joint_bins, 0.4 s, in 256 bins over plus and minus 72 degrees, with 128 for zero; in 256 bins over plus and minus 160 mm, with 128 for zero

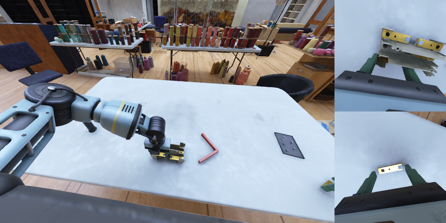R joints 99 77 -112 59 107 -58 -51, 392 -696 25, 1 0 -100, -49 87 -1, 79. L joints 109 23 -115 106 -100 66 -96, 419 86 50, 0 0 -100, -2 -100 0, 67. Torso joints 444. Base. Head 7 45. Camera 174 11 599, 70 9 -70, 13 -99 0

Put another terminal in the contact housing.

128 128 128 128 128 128 128 184 126 127 127 126 126 127 128 133 128 128 128 128 128 128
